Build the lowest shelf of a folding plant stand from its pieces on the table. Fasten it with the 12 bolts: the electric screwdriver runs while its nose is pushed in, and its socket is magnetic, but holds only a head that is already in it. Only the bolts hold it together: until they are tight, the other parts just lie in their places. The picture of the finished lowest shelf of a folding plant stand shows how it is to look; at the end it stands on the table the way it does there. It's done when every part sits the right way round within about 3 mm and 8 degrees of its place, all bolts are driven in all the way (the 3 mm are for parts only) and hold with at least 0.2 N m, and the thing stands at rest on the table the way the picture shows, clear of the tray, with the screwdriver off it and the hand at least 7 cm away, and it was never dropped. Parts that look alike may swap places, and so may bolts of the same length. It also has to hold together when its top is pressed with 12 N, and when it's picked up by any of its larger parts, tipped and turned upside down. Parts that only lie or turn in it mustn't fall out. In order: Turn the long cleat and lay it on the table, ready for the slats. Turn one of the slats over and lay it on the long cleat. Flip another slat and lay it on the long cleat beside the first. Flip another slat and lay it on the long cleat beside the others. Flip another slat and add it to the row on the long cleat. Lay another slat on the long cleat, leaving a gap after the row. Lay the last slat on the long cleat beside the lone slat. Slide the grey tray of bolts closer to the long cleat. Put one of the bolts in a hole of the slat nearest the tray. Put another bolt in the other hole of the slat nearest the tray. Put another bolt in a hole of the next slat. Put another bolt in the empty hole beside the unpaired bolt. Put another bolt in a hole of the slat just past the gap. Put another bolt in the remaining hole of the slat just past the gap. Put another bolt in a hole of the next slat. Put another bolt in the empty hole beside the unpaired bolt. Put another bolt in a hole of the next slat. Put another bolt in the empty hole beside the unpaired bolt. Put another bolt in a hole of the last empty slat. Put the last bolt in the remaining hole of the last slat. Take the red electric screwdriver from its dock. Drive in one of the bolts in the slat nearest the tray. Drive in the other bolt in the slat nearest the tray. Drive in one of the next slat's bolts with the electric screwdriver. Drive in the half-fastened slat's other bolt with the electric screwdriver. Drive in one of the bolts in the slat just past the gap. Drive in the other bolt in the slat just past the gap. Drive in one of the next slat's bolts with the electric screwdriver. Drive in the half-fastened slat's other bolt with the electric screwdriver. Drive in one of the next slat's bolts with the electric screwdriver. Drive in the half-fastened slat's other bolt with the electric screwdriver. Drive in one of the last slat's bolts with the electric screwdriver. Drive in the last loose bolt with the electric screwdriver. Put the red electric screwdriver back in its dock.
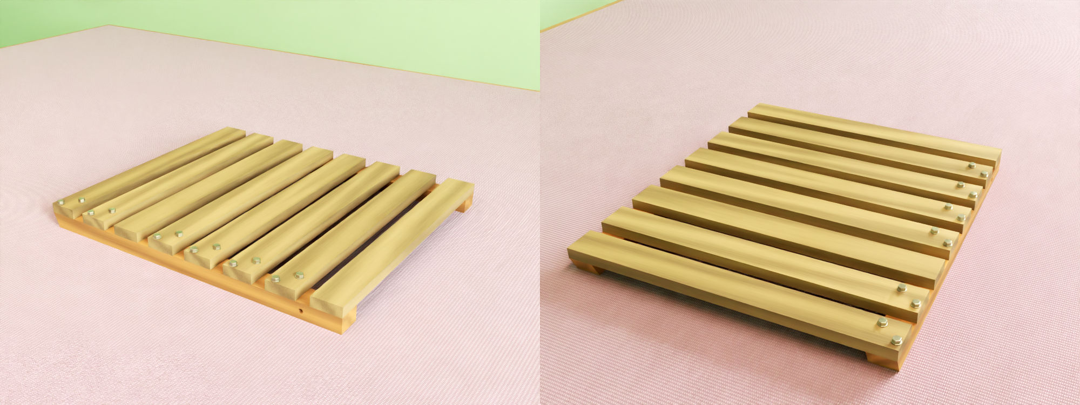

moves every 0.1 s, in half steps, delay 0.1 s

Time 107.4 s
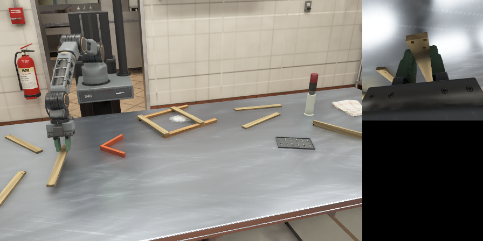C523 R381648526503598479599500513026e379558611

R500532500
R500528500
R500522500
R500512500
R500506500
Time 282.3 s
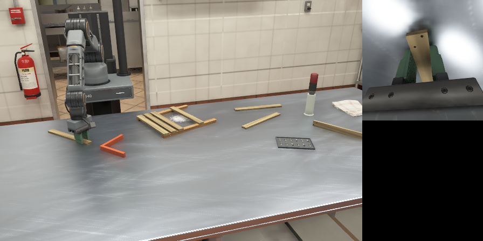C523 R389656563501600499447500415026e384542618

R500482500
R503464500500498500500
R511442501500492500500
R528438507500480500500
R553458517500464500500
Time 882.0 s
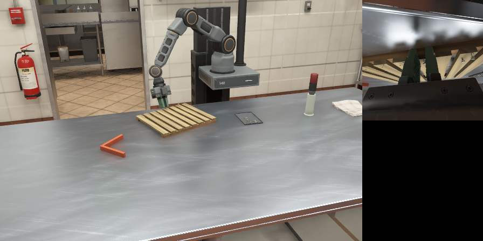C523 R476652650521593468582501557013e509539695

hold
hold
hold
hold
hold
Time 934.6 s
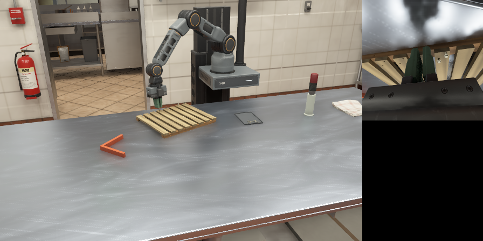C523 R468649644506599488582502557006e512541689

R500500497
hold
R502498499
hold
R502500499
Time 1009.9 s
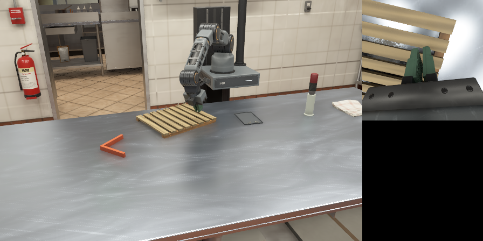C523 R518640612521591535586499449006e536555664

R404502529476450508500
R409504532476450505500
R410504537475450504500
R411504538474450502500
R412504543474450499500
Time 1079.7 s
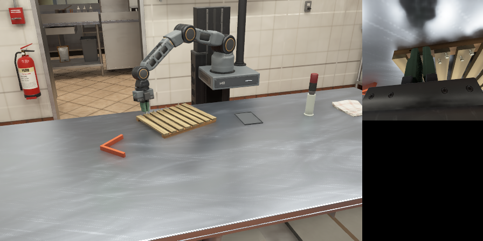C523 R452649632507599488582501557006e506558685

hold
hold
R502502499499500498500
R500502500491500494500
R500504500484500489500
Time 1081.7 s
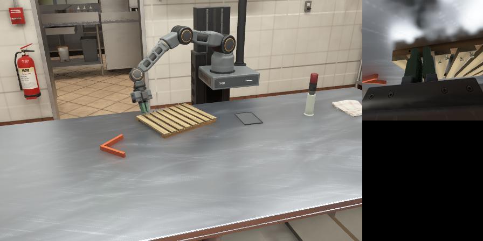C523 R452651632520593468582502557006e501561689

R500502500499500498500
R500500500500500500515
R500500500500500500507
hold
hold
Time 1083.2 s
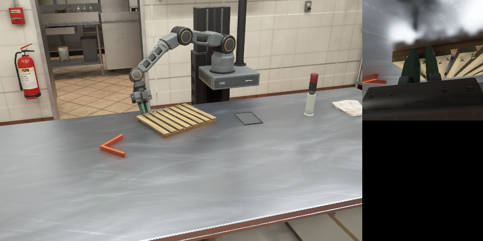C523 R451651632521592468582501557013e501562689

hold
hold
hold
hold
hold
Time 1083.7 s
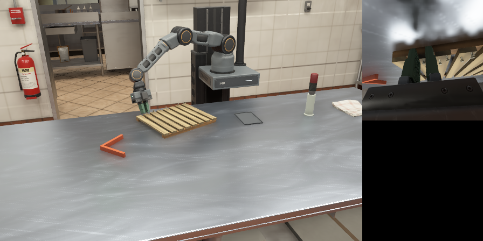C523 R451651632521592468582501557013e501562689

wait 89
R500496500
R498484504
R498466507500498500504
R504446502501496502500
R518434491501494502500
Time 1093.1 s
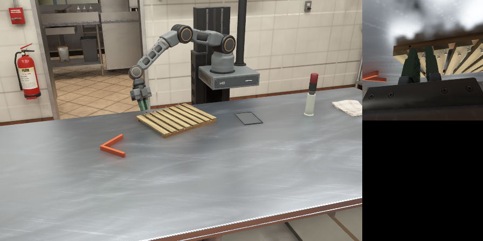C523 R451646633521592468582501558013e501559690

R541430471502488503500
R560432457505484504503
R569432449505482504500
R571432448504482502503
R572434450504482502500
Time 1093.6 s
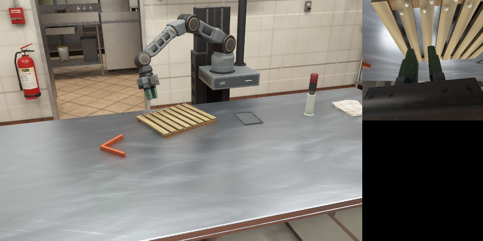C523 R465628623522594473574502568023e510546687

R573436447505482504500
R572438450504482505500
R572438450504482505506
R575440453504482505500
R579442455504480505503
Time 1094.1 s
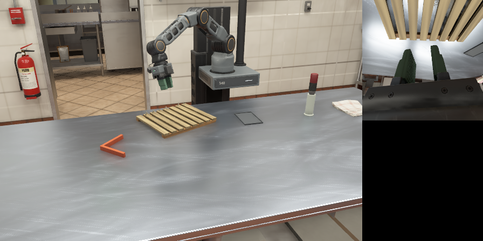C523 R482612611522595480563502578029e523537682

R584446455504480505500
R587452456504480505503
R591458458504480505500
R596462461504478505504
R599466465502478506500
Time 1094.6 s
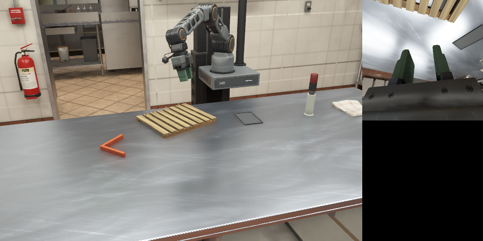C523 R508598598520597488545502589039e535533678

R600474466502478506503
R601482471502478506500
R603486476502478506504
R605488482503478508500
R607492486503478508504
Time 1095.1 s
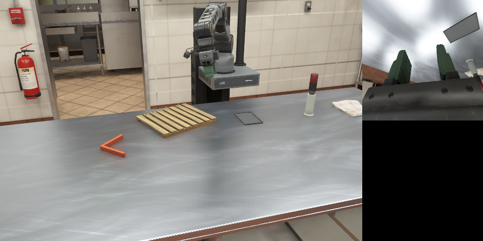C523 R536592590516599494526502597046e548531674

R610494492500478507500
R609494497500478507503
R607494498500476507500
R609498497500476507504
R610500502500478507500
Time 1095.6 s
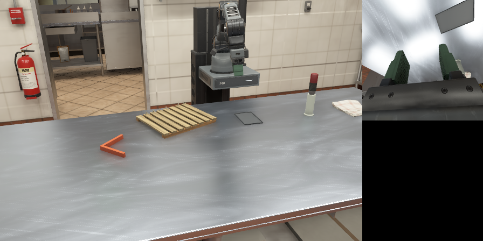C523 R565590588509600498504502600057e561530673

R609502507499478506504
R607504514499478506500
R606504520500478507503
R602502525499478508500
R602504528498476507500
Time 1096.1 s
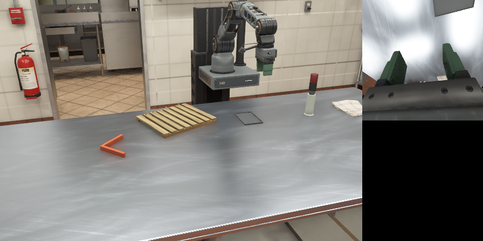C523 R595591592502600499483501599064e575530674

R603506532498476507500
R601510536498478507504
R599510540498478507500
R596506543498478507500
R595506548498476507500
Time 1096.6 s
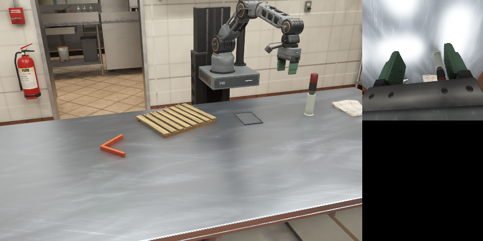C523 R622593602496600496462502593068e588529678

R593508552496476505500
R590506555496478505500
R589506557496478505505
R589508560496478505500
R587508561496478505500
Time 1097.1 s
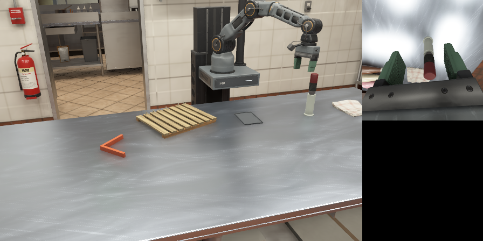C523 R647595617491599492443502582068e599529685

R578508556496480505500
R569508548496482505497
R551506537497486502500
R531502524498492501500
R513500510
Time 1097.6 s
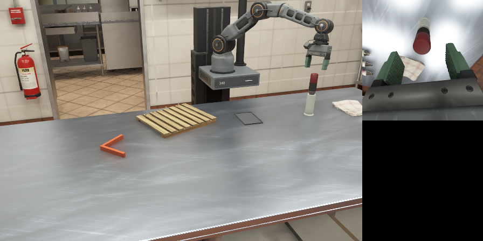C523 R665596630489598487431502572072e609531691

hold
hold
hold
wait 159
R500502500500500500492
R498516497
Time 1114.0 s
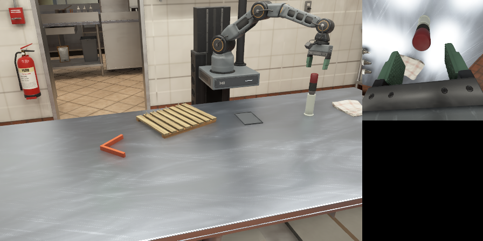C523 R666596630489598487430502572070e609532692

R495532494500500500482
R491544492
R490550493
R490554493
R492554493
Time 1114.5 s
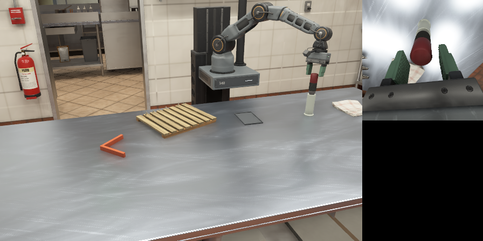C523 R664607629489598487430502572052e610534690

R495544494
R495534496
R496518498
hold
R500498500
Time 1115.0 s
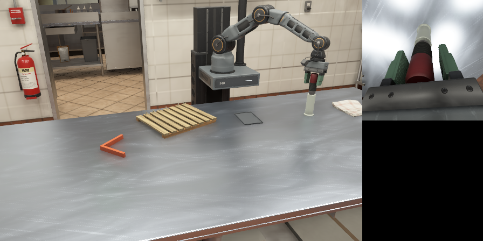C523 R663616627489598487430501572052e611537688

R500500500500500500460
R500500500500500500460
R500500500500500500460
hold
R500500500500500500460
R500500500500500500460
R498500501500500500490
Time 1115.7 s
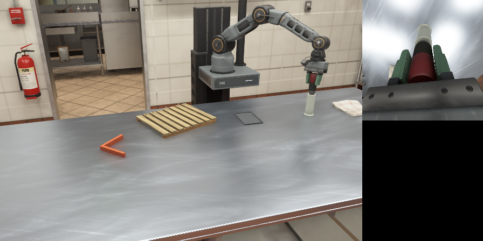C523 R663616627489598487430502572036e611537688

R498500501500500500490
R498500501501500502490
hold
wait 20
R498496501
R500482503
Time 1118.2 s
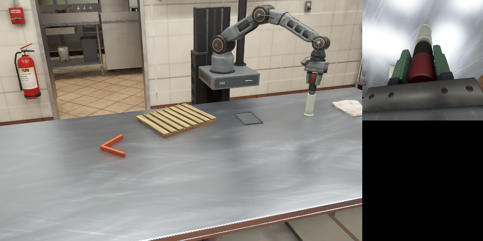C523 R663616627489598486430502572036e611537688

R500462503
R498436501
R499418498
R500408500
R501406502
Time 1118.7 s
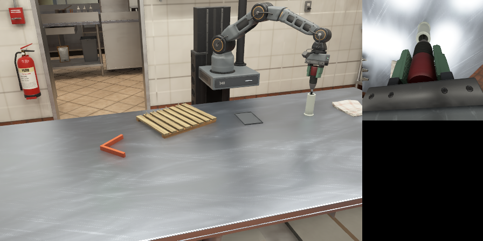C523 R663604627488598487430501572036e609533690

R500404500
R490412497500502500500
R458444484499510498500
R424478473500520500500
R402496464500526500500
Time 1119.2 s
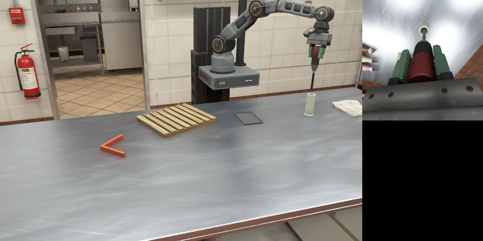C523 R660582626488598487432502574036e605528692

R398502462500526500500
R395504462500526500500
R393506466500526500500
R392506472500526500500
R393506479501528502500
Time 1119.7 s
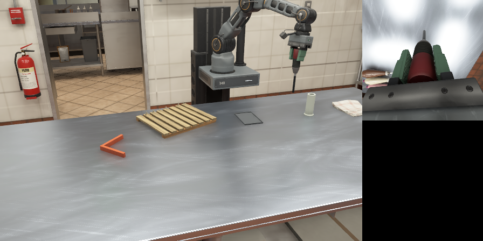C523 R632583616486599490452502588036e592521690

R393506482500528503500
R392506484498528501500
R393506489500528500500
R394506496500528500500
R391506503500528500500
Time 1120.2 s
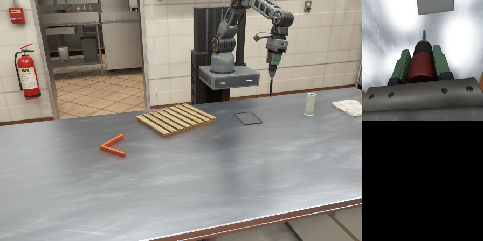C523 R603585611484599494477502597036e580517691

R389504510500528500500
R390506514501528502500
R389506517501530502500
R393506522500530500500
R398506525500530500500
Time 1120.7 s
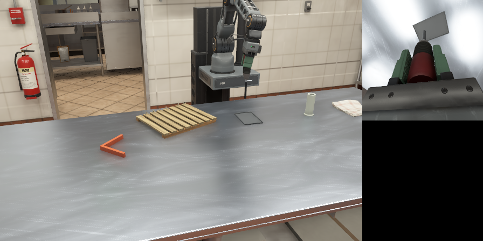C523 R572588614483599499504501600036e570513694

R399506532501530502500
R398504538500532503500
R401506545498532501500
R405508550500532500500
R409510555500532500500
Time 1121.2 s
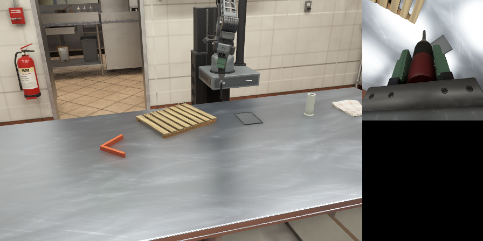C523 R545590623483599504532502595036e561510700

R411510561501534502500
R416506567501534502500
R421504571500534500500
R423506574500534500500
R424510578500534500500
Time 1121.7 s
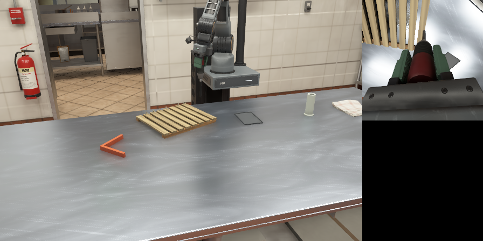C523 R523592638485599508557502582036e555507708

R428510578501534502500
R436514571503532500500
R455532552502522499500
R473548531500512500500
R490544513
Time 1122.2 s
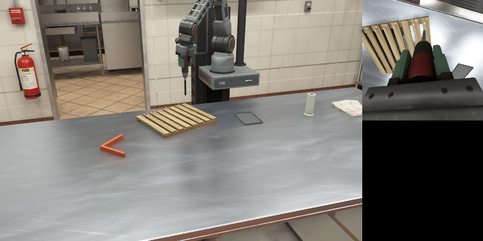C523 R503598659489599513580501560036e551506713

R498532504
R500516500
hold
hold
hold
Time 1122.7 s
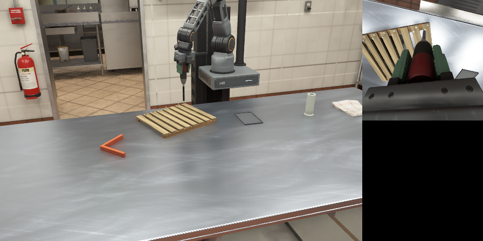C523 R502605661489599513581501558036e548508710

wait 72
R501504502
R501514504
R500520503
R498516501
R500510500
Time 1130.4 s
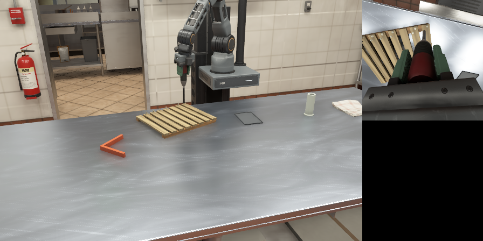C523 R502609661489599513581501559036e547508709

R500508500
R500512500
R500514497
R502514499
R502514499
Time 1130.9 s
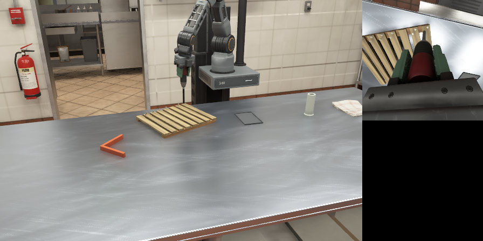C523 R501610661489598513581501559036e546509708

hold
hold
R500510500
R500510500
hold
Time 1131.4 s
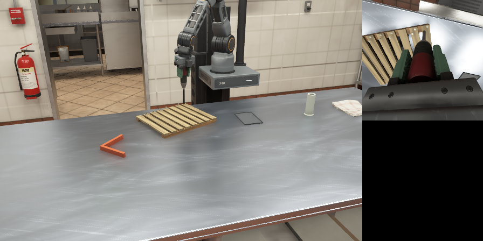C523 R502611661489599513581501559036e546509708

hold
R500512500
hold
hold
R500512500
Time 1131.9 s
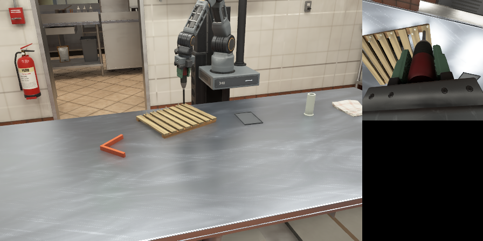C523 R502611661489599513581501559036e546509708

hold
hold
hold
hold
hold
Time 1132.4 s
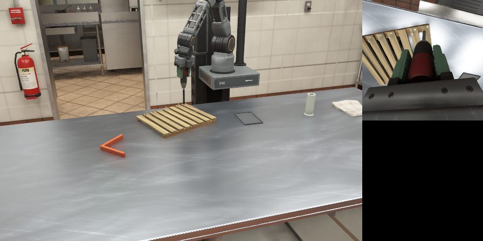C523 R502611661489599513581501559036e546509708

hold
hold
hold
R500510500
hold
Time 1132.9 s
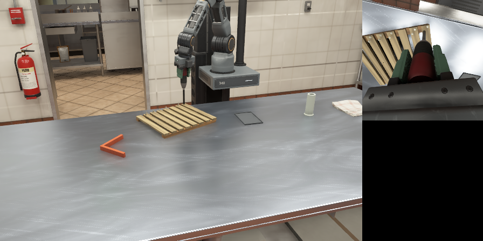C523 R502611661489599513581501559036e546509708

hold
R500510500
hold
R500510500
hold
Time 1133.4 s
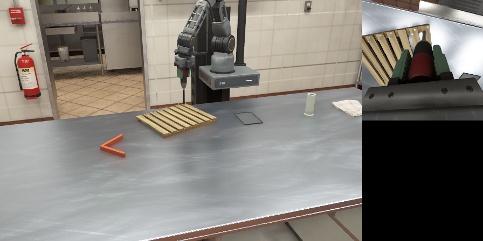C523 R502612661489599513581501559036e546509707

R500510500
hold
R500510500
hold
R500510500
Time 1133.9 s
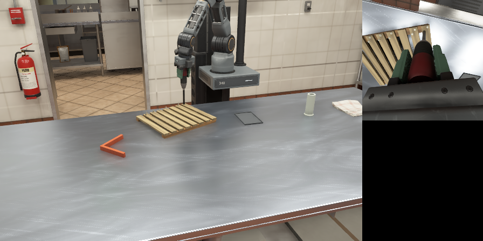C523 R502612661489599513581501559036e546509707

hold
R500510500
hold
hold
R500510500
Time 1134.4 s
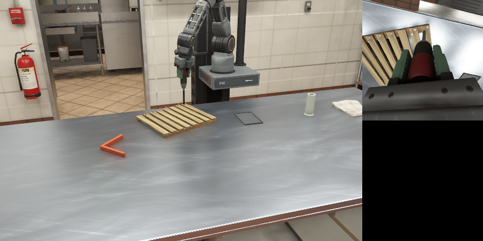C523 R502612661489599513581501559036e546509707

hold
R500510500
hold
hold
R498510501
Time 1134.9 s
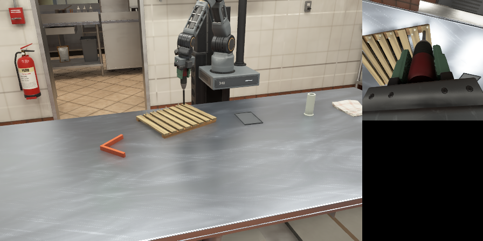C523 R502612661489599513581501559036e546509707

hold
R500510500
hold
hold
hold
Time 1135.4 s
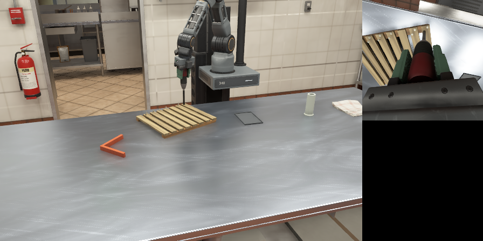C523 R502612661489599513581501559036e546509707

hold
hold
hold
hold
R497506500500502500500
R494504499502502496500
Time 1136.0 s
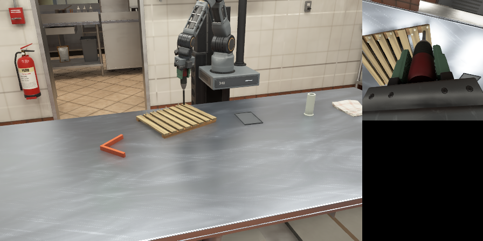C523 R502612661489599513581501559036e546509707

R488502494506502491500
R479504486509500486500
R474506482514500482500
R471508482515500481500
R472508483514500482500
